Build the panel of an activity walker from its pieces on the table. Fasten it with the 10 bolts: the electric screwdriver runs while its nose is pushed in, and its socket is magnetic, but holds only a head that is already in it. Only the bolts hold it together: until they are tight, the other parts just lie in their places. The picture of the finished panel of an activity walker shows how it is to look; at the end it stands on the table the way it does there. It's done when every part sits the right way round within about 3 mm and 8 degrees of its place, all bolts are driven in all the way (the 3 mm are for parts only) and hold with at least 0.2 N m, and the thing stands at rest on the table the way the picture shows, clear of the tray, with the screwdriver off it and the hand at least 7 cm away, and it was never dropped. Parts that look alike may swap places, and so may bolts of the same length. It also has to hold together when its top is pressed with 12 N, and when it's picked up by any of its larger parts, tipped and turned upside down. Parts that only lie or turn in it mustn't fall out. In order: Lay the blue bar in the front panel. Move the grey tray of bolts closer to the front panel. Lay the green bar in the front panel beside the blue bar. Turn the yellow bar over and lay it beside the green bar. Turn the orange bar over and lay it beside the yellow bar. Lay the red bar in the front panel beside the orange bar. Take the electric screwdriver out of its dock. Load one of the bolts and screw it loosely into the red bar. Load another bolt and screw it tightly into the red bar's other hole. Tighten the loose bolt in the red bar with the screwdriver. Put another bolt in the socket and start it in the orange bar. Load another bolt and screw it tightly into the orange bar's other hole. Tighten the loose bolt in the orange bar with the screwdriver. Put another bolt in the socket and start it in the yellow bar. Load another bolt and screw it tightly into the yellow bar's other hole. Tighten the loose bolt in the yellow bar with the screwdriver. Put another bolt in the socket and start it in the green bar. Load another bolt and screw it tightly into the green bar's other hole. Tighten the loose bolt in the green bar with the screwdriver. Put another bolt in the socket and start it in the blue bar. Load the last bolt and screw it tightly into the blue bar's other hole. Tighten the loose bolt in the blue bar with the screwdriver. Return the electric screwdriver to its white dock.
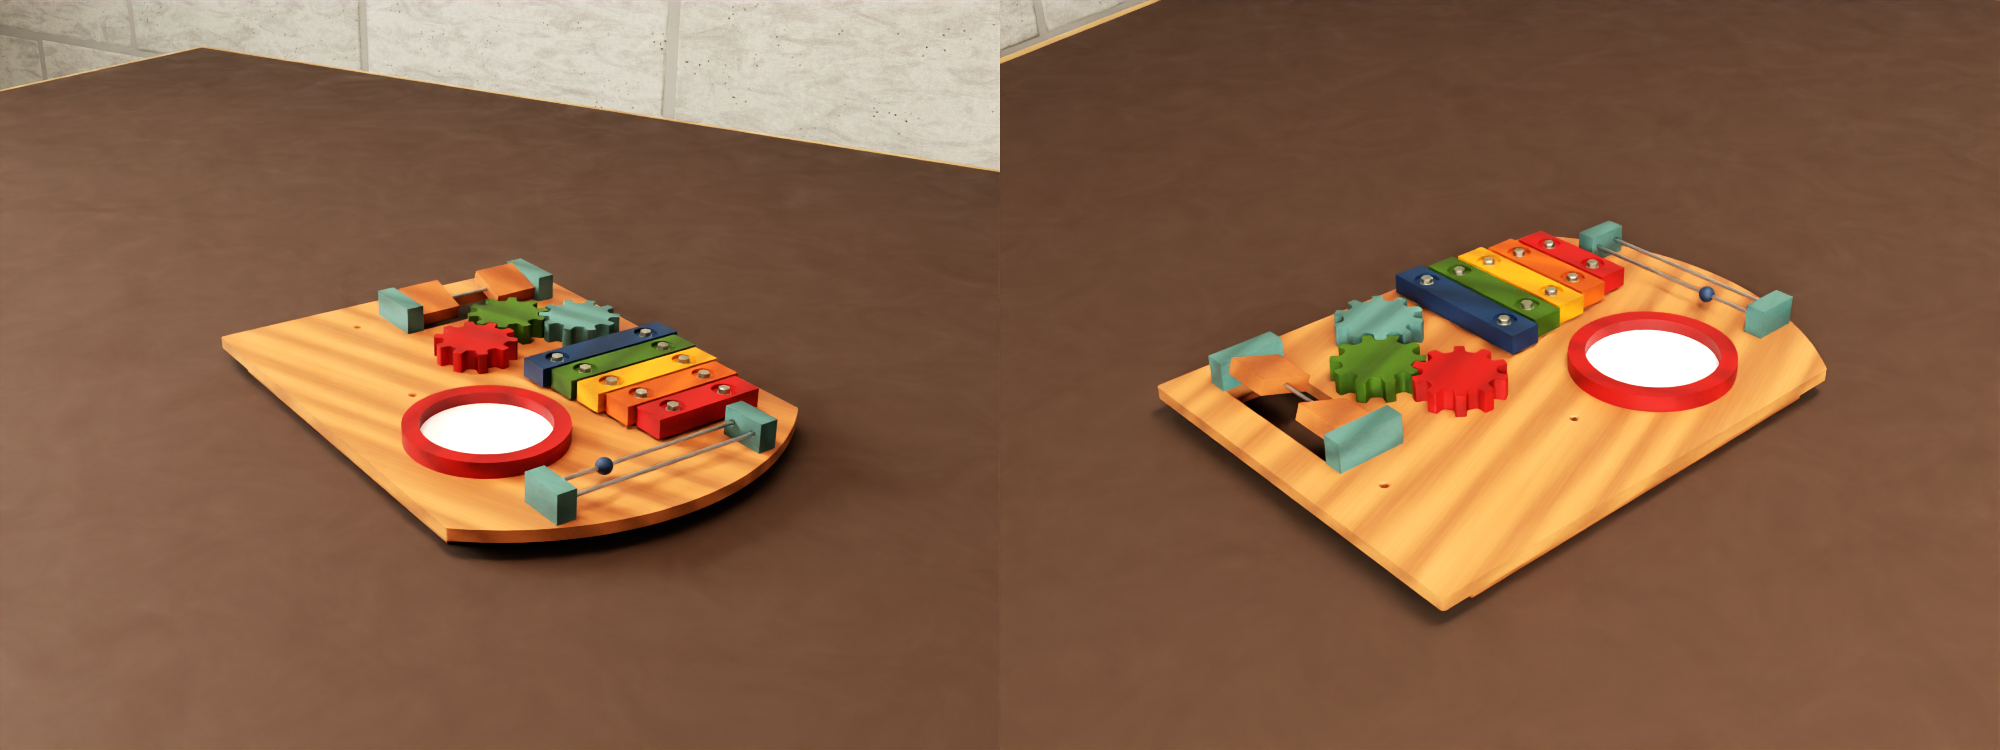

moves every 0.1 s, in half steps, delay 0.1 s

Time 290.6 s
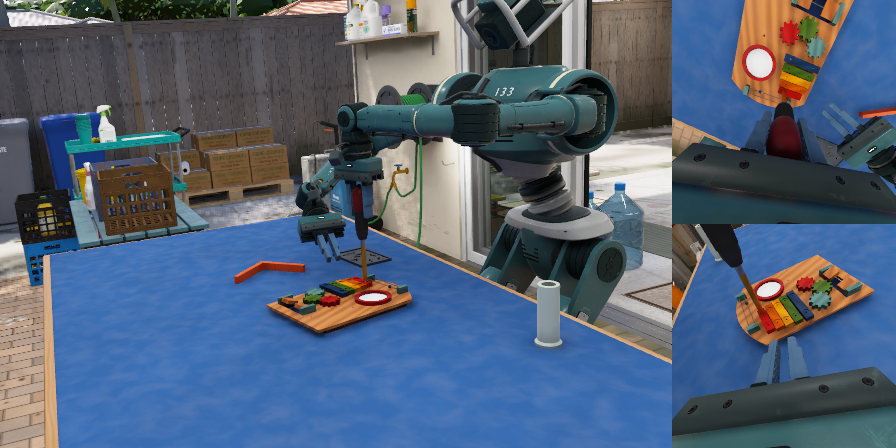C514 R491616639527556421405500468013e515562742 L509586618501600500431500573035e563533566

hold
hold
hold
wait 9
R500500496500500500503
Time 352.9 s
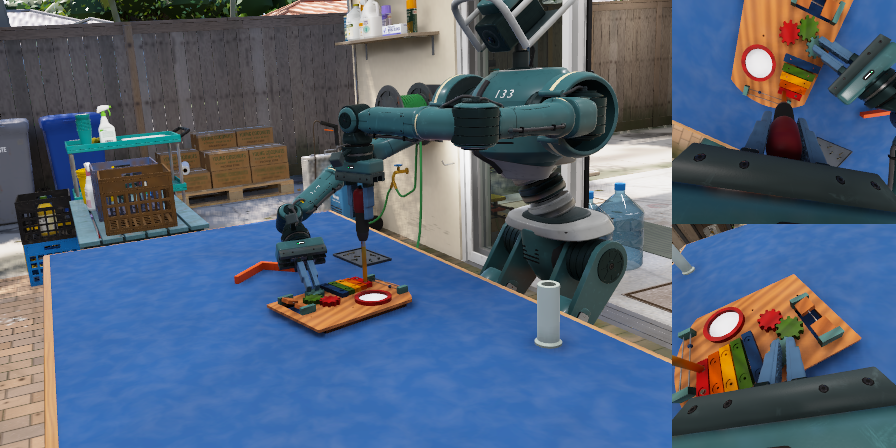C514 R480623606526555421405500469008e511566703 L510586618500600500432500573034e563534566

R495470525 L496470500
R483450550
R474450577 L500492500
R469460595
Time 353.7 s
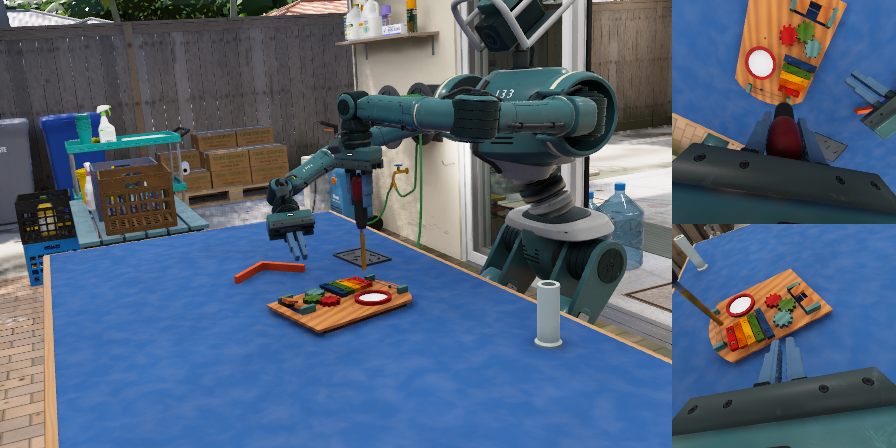C514 R472611632526558423405501469008e508558726 L510580618500600500432500573034e563531566

R539504593545530477500
R555510586553540475500
R563516584557546477500
R565520583559552481500
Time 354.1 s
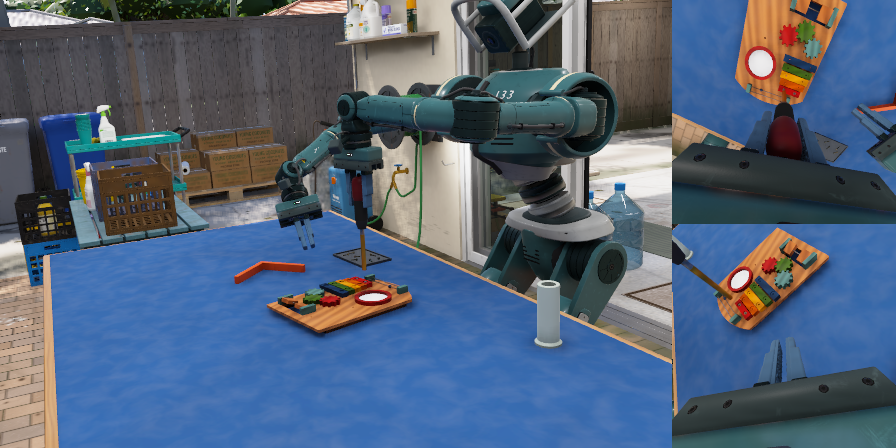C514 R478611652521575437402520491008e510545742 L510580618500600500432500573034e563532566

R565520583560556483505
R565518583557558489500e514448524
R566516586554560494500e516474525
R564516587553562500500e514490524
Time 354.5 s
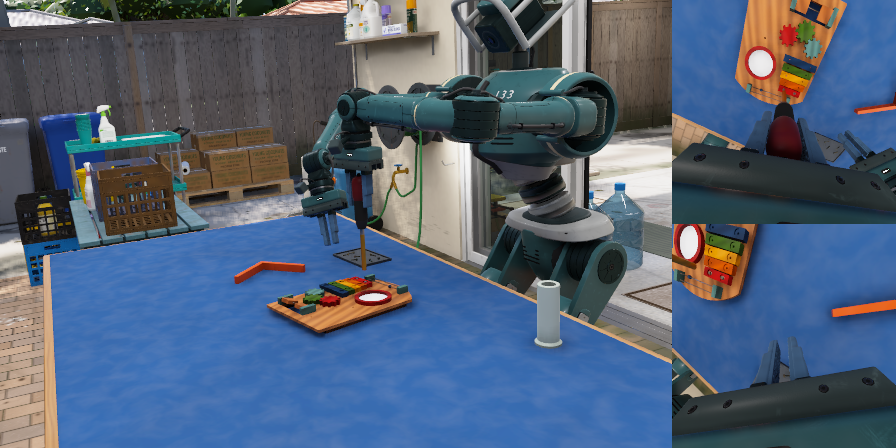C514 R492615669511593466411524538013e514532750 L510580618500600500432500573034e563531566

R558520584549558503500
R552524571536546505500e509514517
R545534555523530504500
R534538538512514502503
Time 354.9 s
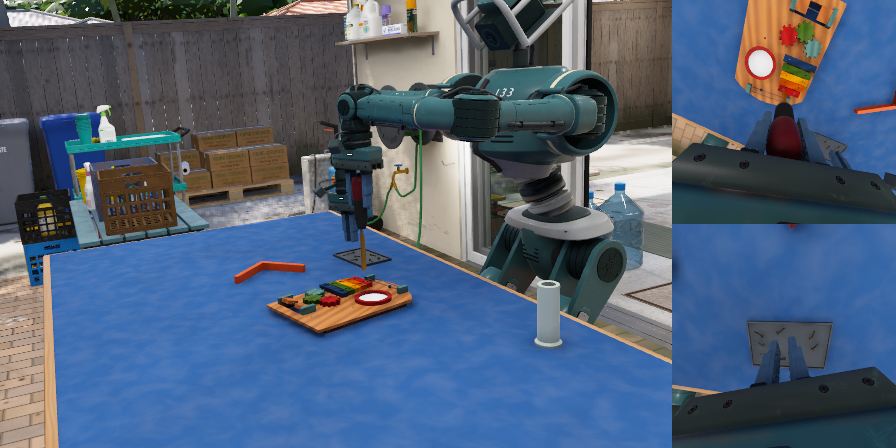C514 R504619686501600495434505575013e517532755 L510580618500600500432500573034e563531566

R522532522504504500500e507522511
R512518511500500500495
hold
R498498499500500500500
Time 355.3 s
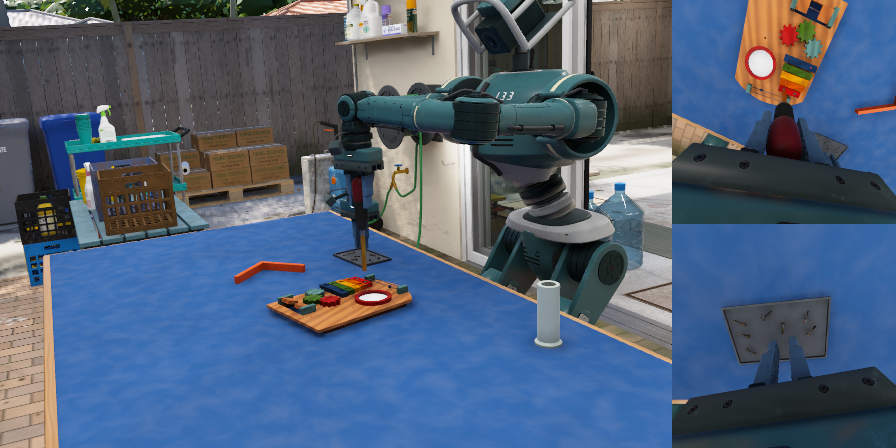C514 R509625691500600500439500579011e518536758 L510581618500600500432500573034e563532566

hold
hold
hold
hold
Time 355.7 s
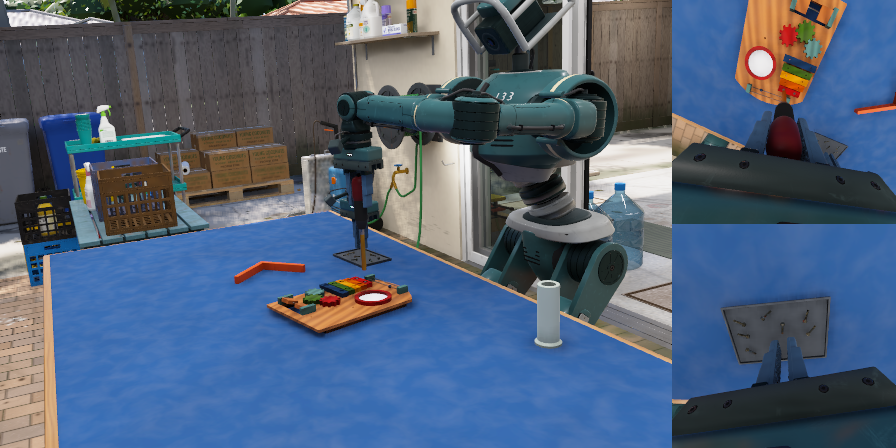C514 R509625691500600500439500579011e518536758 L510580618500600500432500573034e563532566

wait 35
R500500500500502500500
R498504499500510500500
R497506498500516500500
R495508497500520500500
R496508495500522500500
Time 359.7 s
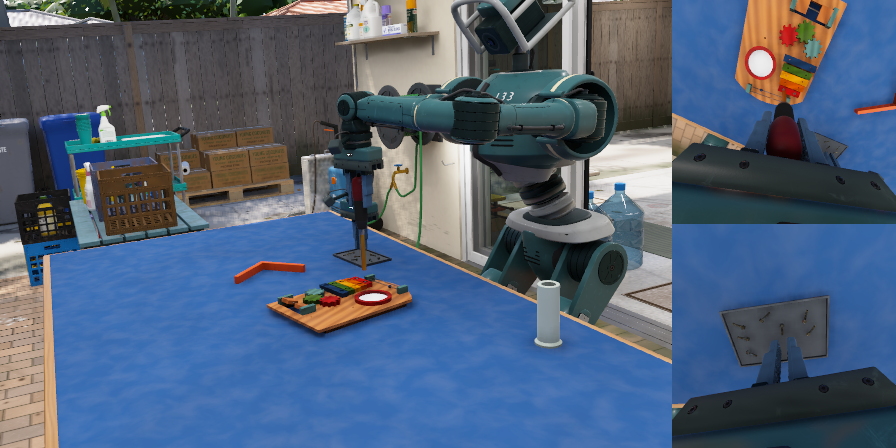C514 R509626691500600500444500583011e518536757 L510580618500600500432500573034e563532566

R496510495500522500500
R498510496500518500500
R497510498500512500500
R498510499500508500500
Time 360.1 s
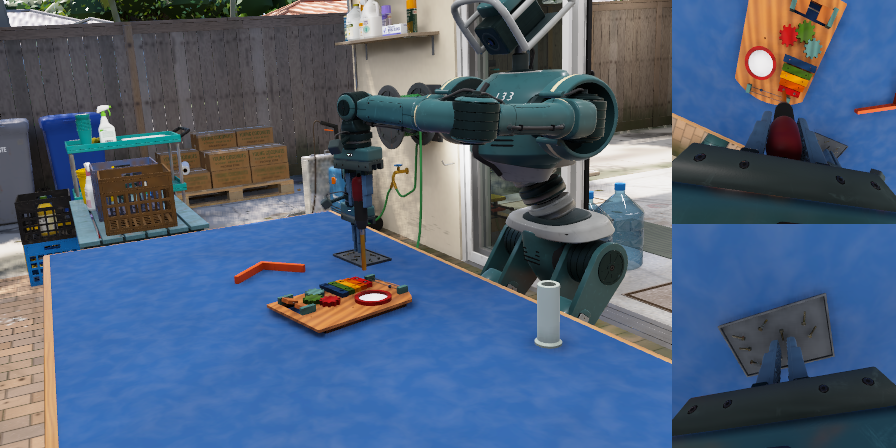C514 R508627690500600500456500590011e517538756 L510580618500600500432500573034e563532566

R498512499
R500512500
R500510500
R500508500
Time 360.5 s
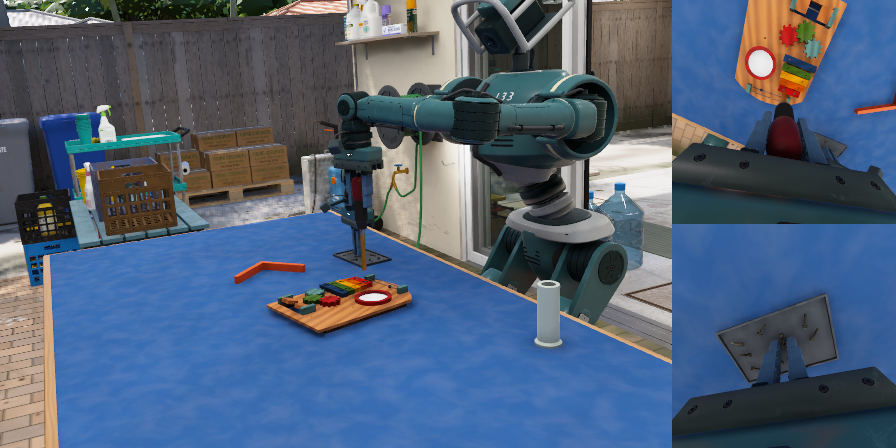C514 R508630690500600500460500591011e516539755 L510580618500600500432500573034e563532566

R500506500
R500506500
R500500500
hold
hold
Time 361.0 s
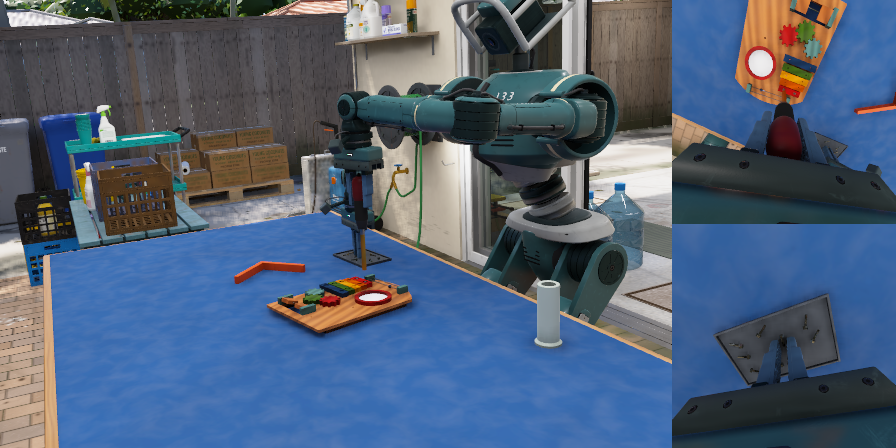C514 R508631690500600500460500591011e516539755 L510580618500600500432500573034e563532566

hold
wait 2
R500500500500500500490
hold
hold
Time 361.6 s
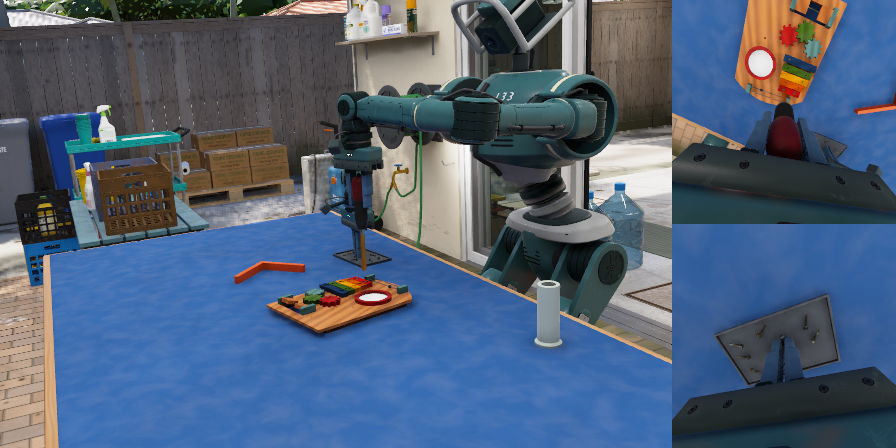C514 R508631690500600500460500591003e516539755 L510580618500600500432500573034e563532566

hold
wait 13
R500498500500498500500
R501484498492488498500 L497496501503510502500
R501466494481474496500 L494494499510522503500
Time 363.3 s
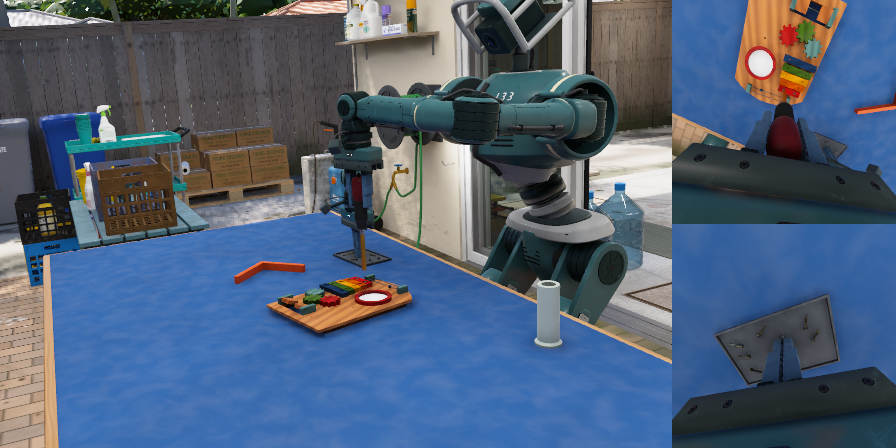C514 R508630690500600500458501591002e516539755 L509580618500600500432500574034e563532566

R496452475471458495500 L492492498513534505500
R490446453464446495500 L489490496516540509500
R482452439459440500500 L486490497516544512500
R477462432454438504500 L486490497516546512500
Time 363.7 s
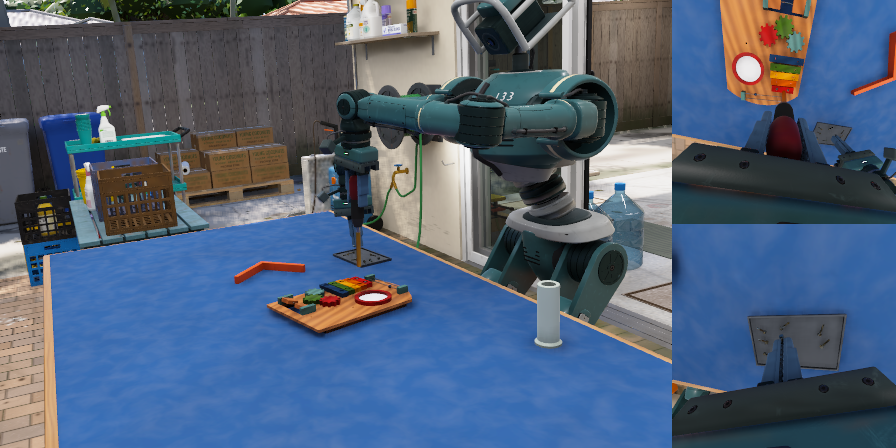C514 R506621683507597479433520571002e521538761 L507579617496599511453489588034e565534563

R473478427454440508500 L485488498517546514500
R469488425452442512500 L486488497517546514500
R467492424451444518500 L487490495516546516500
R468494422449448521500 L485490494514546520500
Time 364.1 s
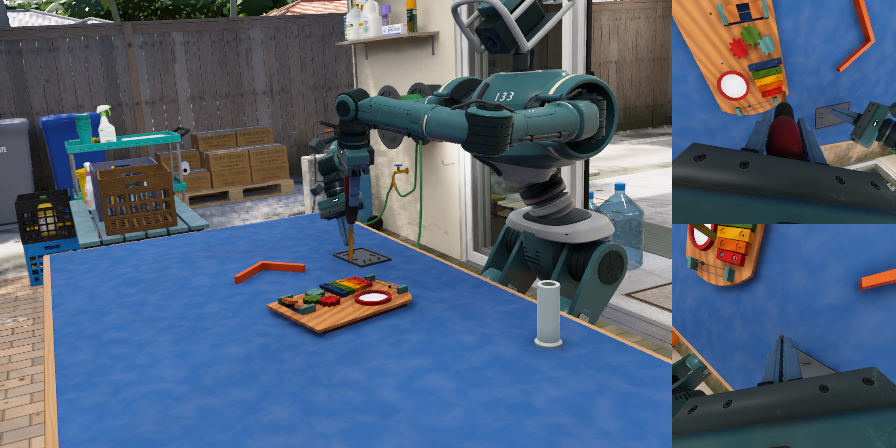C514 R500616668516587453409532528002e519541759 L504577616493597524486475596034e567537560

R468496422447450525500 L485490498513544521500
R467498421447454528500 L486492501513542521500
R468496419448458530500 L486498508512536519500
R472496420451464530500 L487502515510528515500
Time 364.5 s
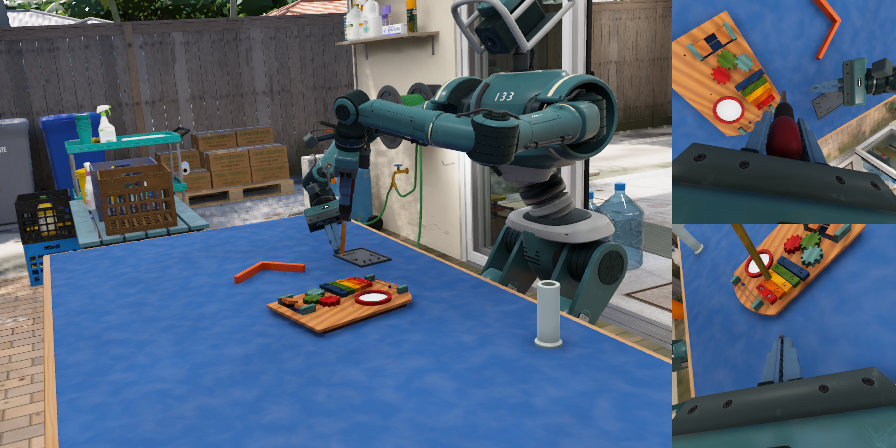C514 R493615652523568430403518485002e516551753 L501576616488592537520466592034e570541557

R486500432465476521500 L488506521506516510500
R501504450484488512500 L493508521
R507502472e493502480 L498506512
L500502504500500500500
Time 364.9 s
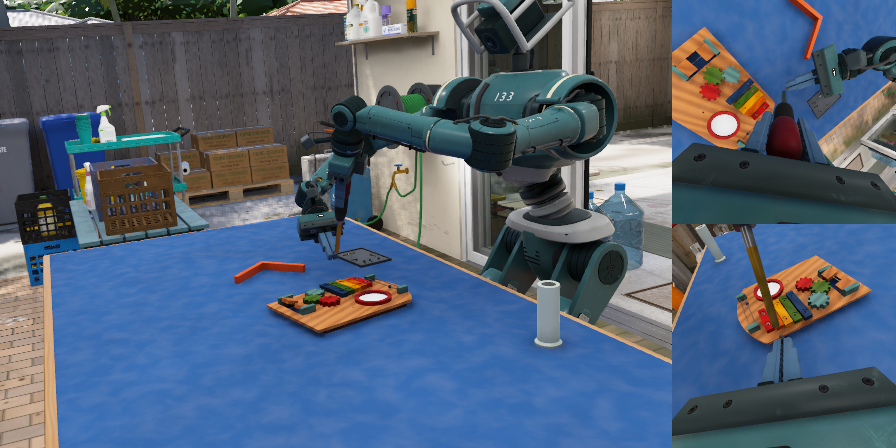C514 R491615639527556421405501468002e514561744 L499578620487590541531465588034e569544559

hold
R500502500
hold
hold
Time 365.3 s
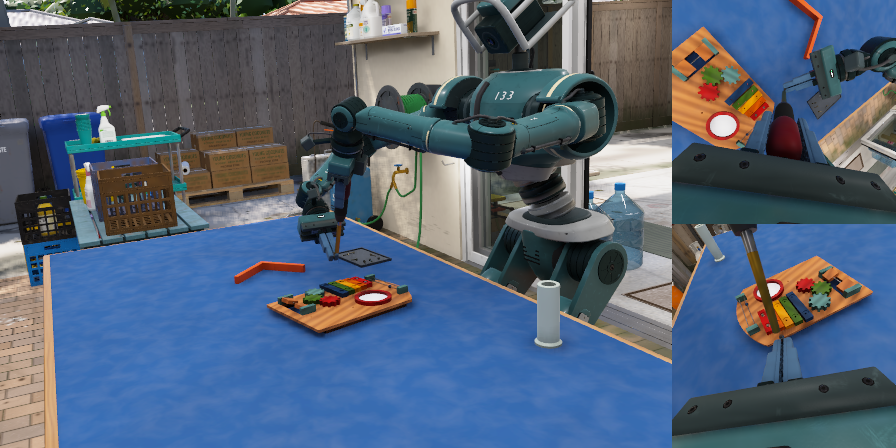C514 R491616638527556422405501468002e513561742 L499578620487590541531465588034e568543559

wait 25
L497498501
L490498501
L489502503
L494506503
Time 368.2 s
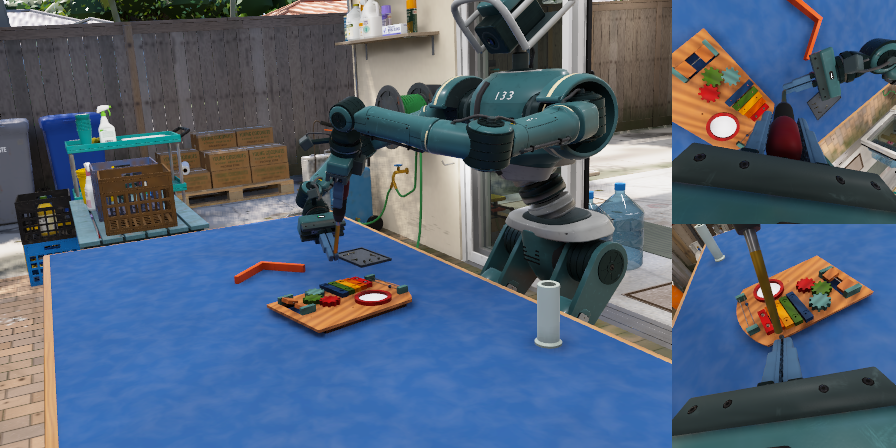C514 R491616638526556422405501468002e513561742 L497578620487590541531465588034e568543560

R502498501 L497504505
L499500506
R500498500 L499498506
L501500503
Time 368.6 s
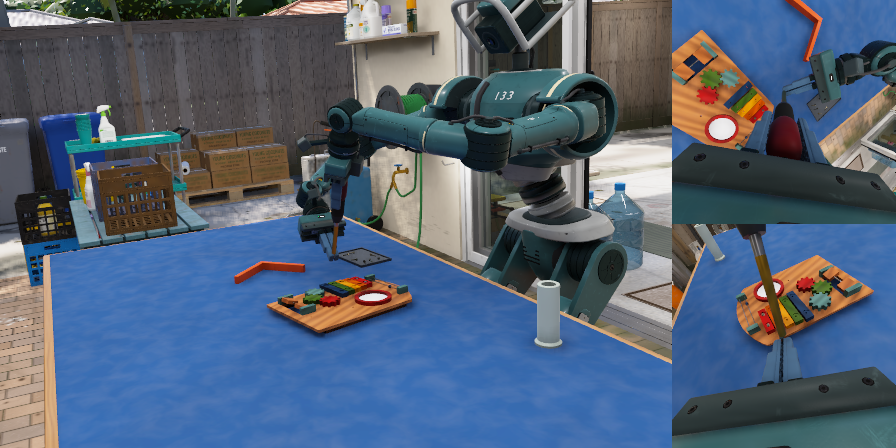C514 R492616639526556422405501468002e513560743 L497578621487590541531465588034e567544561

L503500499
L505502496
L504504498
hold
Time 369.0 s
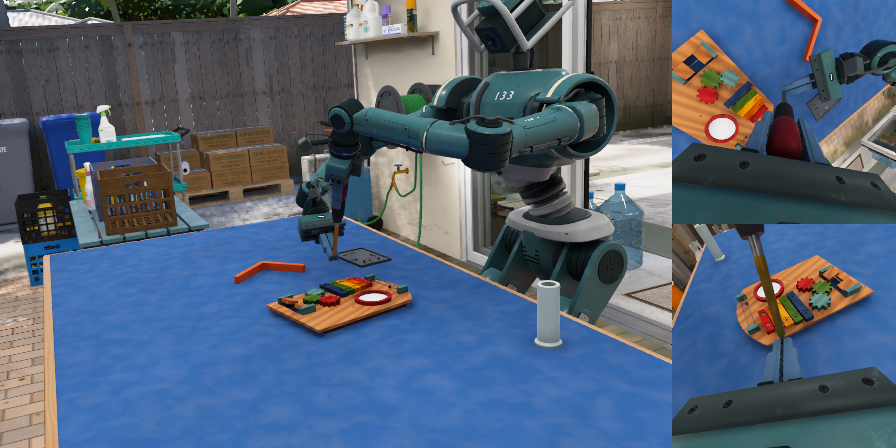C514 R491616639527556422405501468002e513560743 L497579621486590541531464588034e568544560

L501500503500496496500
L499498506502486492500
L498500503504466484500
L497502501509440473500
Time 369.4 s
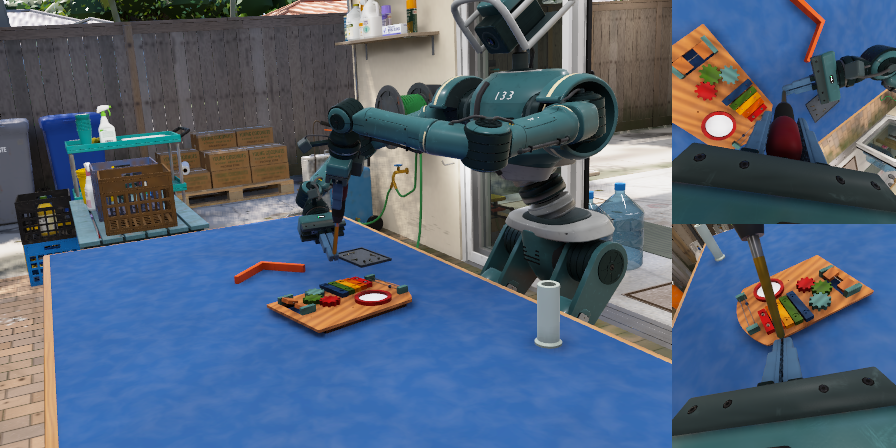C514 R491616639526556422405501468002e513560743 L497579621487590541523463590034e567544561

R501498498498500499500 L498502499514422464500
L498500499514414460500
L500500500514412460500
L499500502514410460500
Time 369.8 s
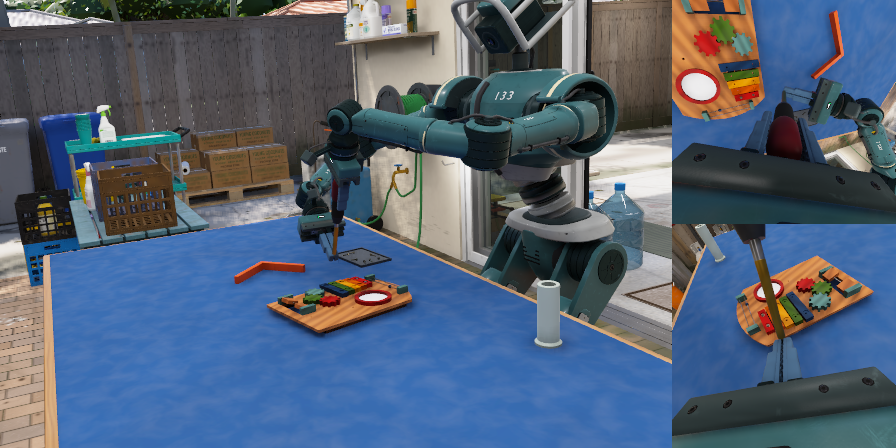C514 R491616639527556422405501468002e513561743 L497579621488590542463457582034e567543561

L500500500513412461500
L500500500514412460500
L500500500511432469500
hold
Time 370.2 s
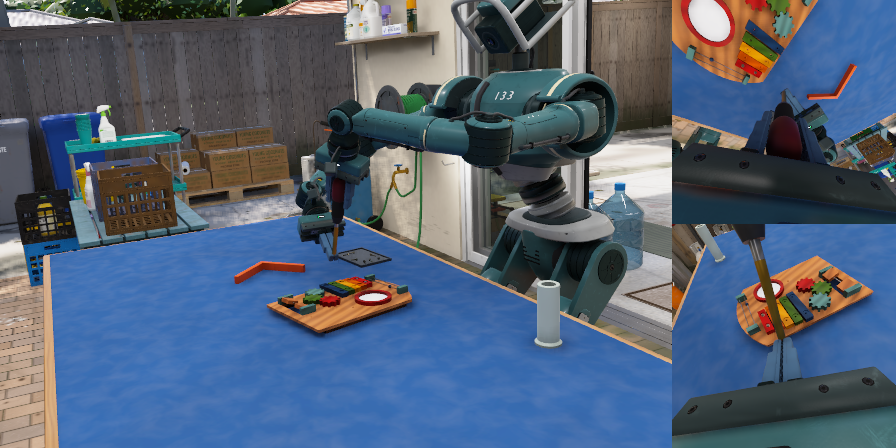C514 R491616639527556422405501468002e513561743 L497579622487590542413469538034e567542560

L499500502499492497500
hold
hold
hold
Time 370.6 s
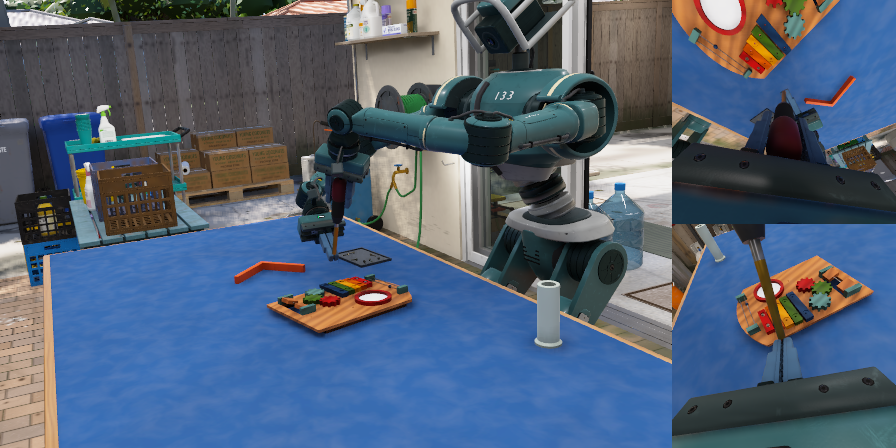C514 R491616639527556422405501468002e513561743 L497579622487590542409472531034e567541560

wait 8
L500500500501502503500
L500500500499512506500
R500500500500500500514 L499500502497518510500
R500500500500500500510
